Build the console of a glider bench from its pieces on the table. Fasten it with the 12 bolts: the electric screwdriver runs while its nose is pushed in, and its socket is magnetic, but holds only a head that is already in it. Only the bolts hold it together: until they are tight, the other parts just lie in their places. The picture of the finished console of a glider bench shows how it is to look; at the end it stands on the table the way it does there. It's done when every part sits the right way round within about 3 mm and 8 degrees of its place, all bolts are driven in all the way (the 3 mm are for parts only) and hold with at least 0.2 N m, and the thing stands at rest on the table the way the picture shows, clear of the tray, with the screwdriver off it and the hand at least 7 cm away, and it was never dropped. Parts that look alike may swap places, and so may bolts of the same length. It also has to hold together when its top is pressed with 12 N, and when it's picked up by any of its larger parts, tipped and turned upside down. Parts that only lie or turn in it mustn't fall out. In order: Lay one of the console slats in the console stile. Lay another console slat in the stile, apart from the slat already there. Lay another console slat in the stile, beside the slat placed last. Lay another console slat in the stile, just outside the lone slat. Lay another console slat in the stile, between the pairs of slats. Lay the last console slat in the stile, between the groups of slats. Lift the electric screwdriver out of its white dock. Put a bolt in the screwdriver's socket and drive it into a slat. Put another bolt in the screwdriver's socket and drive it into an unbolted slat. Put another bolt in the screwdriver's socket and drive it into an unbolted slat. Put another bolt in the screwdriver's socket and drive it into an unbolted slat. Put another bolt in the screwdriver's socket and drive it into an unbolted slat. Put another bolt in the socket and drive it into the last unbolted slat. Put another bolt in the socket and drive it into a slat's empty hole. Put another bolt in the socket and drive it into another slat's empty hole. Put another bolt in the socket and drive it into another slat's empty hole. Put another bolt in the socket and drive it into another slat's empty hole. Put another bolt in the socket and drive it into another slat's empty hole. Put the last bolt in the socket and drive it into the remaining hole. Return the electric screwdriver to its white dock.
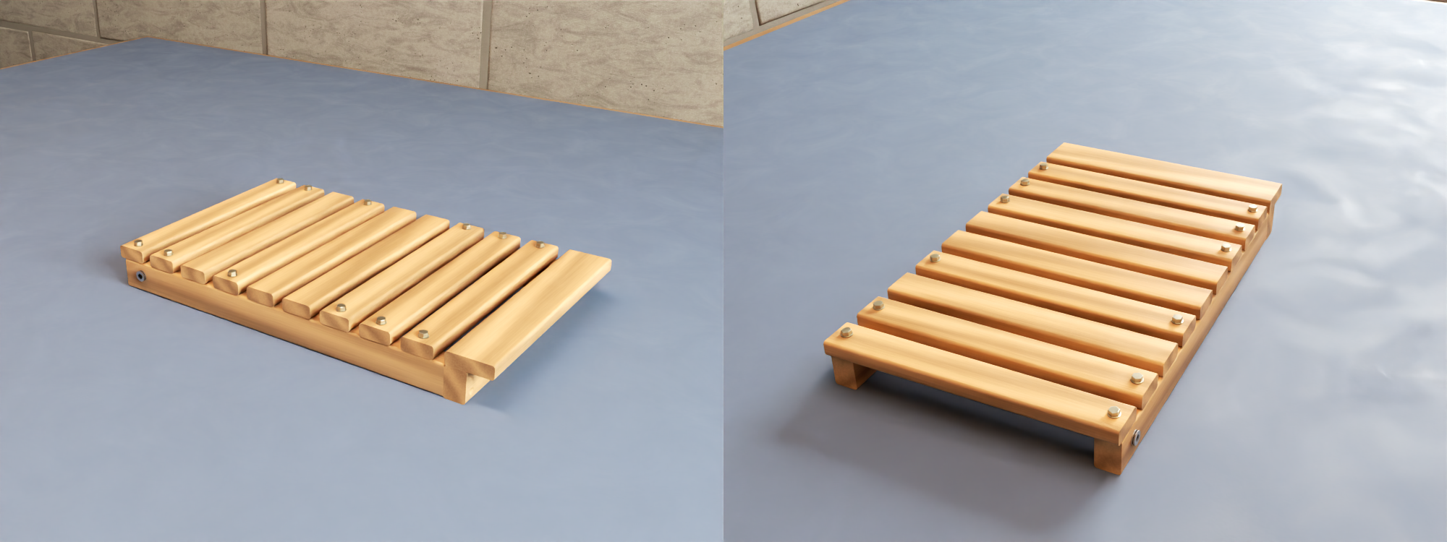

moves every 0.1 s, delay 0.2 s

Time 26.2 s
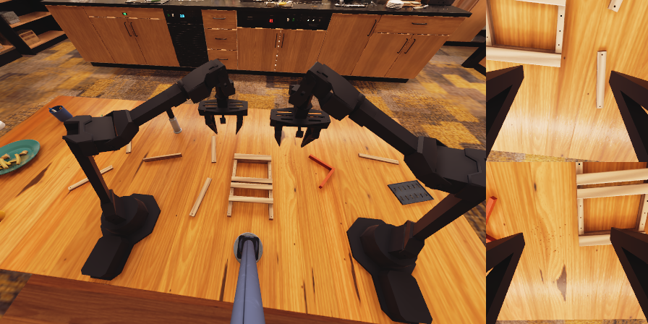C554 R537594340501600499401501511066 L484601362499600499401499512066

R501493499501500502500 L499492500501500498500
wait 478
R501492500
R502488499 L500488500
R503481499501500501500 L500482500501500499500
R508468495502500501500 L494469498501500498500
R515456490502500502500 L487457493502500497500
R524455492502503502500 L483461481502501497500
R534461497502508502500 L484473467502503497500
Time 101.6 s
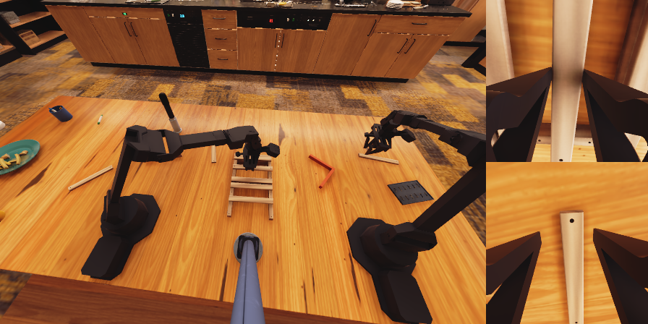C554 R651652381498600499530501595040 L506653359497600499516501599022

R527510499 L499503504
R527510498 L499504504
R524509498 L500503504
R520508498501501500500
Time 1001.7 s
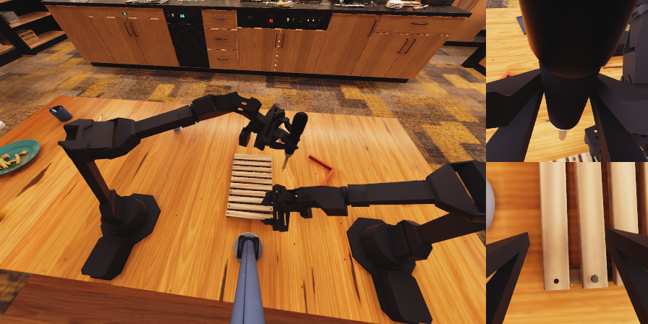C554 R518651306456589509512496599058 L538585332583547469462506408029

hold
hold
hold
hold
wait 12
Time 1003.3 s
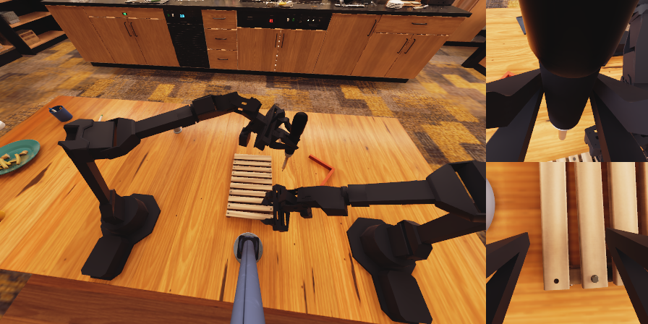C554 R518651306456589509512496599058 L538585332583547469462506408029

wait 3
R498494501
R500499502500500501500
R501502502
R502504503
R502505503
R502504503
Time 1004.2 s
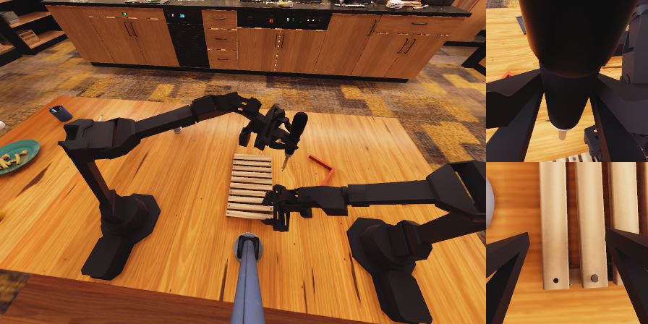C554 R519652306456589509512496599058 L538585332583547469462506408029

R501503502
R500502502
hold
R499500501
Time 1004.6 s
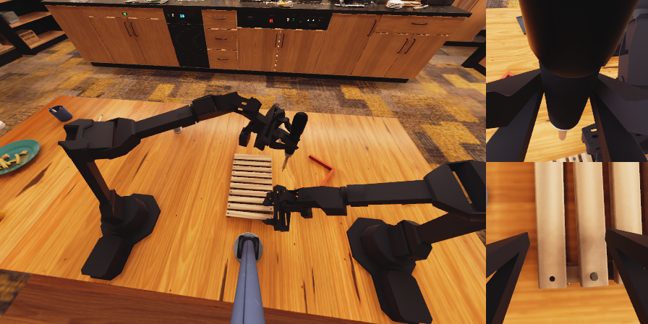C554 R520654306456589509512496599058 L538585332583547469462506408029

hold
R499500501
hold
hold
R499500501
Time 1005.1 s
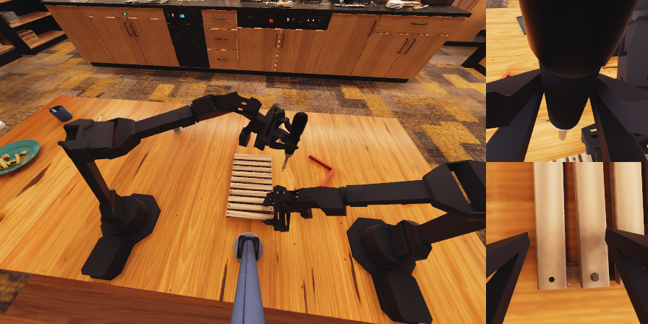C554 R520654307455589509512496599058 L538585332583547469462506408029

hold
R500501501
R501502500500501500500
R503503499500501499500
R504504499499501498500
R506505498
R507507498498501497500
R508507498
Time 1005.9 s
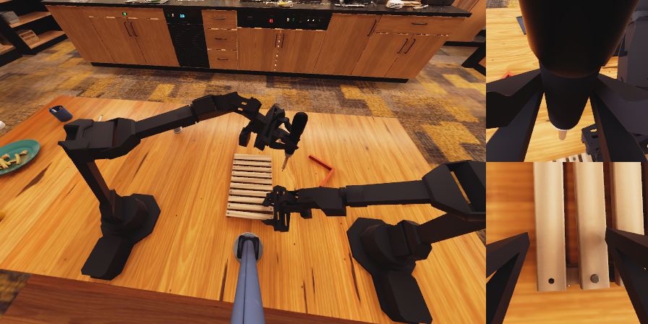C554 R519654307455589510512495599058 L538585332583547469462506408029

hold
hold
hold
hold
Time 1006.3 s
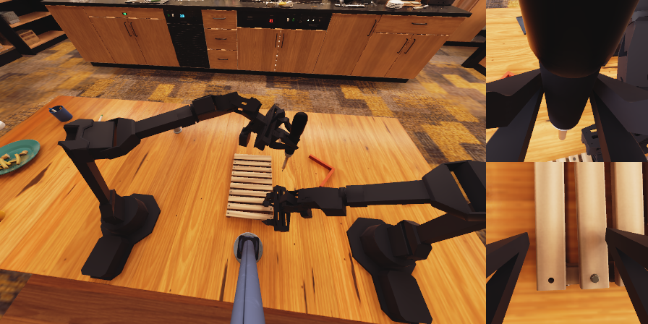C554 R520654307455589509511495599059 L538585332583547469462506408029

hold
hold
hold
hold
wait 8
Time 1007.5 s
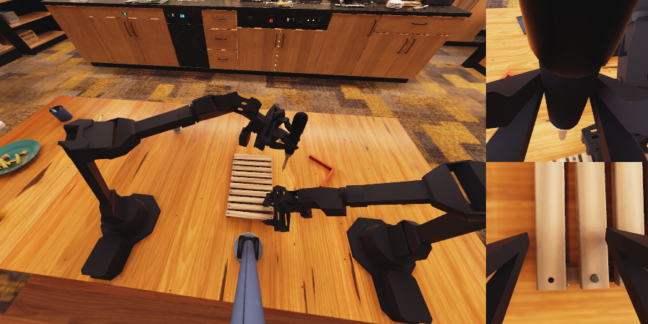C554 R520655307455589509510495599059 L538585332583547469462506408029

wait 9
R507507498
hold
hold
hold
hold
hold
hold
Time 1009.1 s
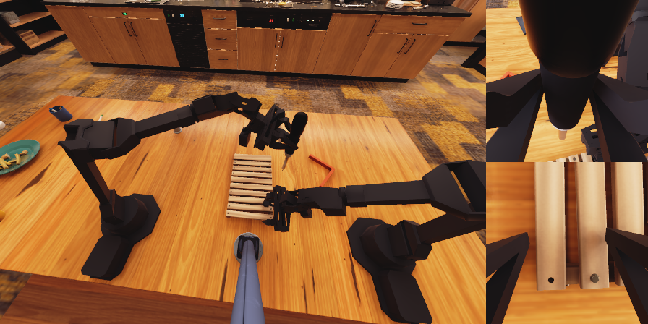C554 R520655307455589509510495599059 L538585332583547469462506408029

hold
hold
hold
hold
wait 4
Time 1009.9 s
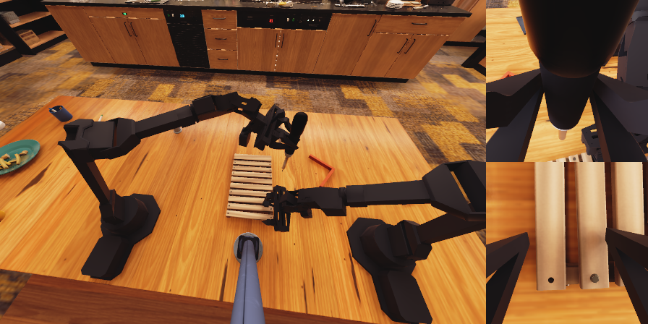C554 R520655307455589509510495599059 L538585332583547469462506408029

hold
hold
hold
hold
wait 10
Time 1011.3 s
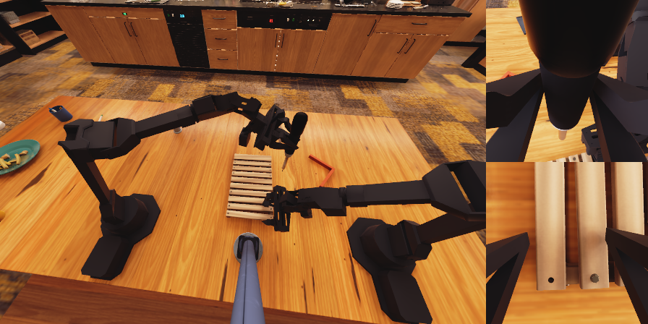C554 R520655307455589509510495599059 L538585332583547469462506408029

hold
hold
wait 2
R507506499
R506506501497503497492
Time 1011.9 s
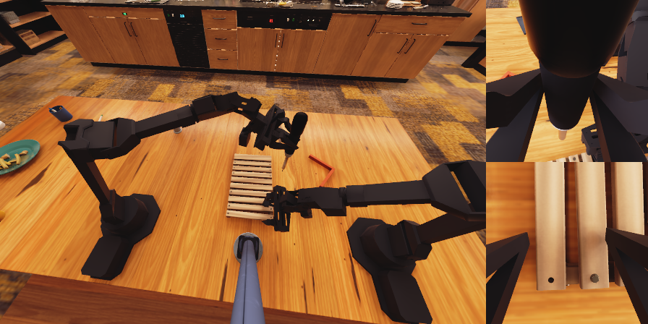C554 R520655307455589509510495599059 L538585332583547469462506408029

R507506502
R507506503
R506506502
hold
hold
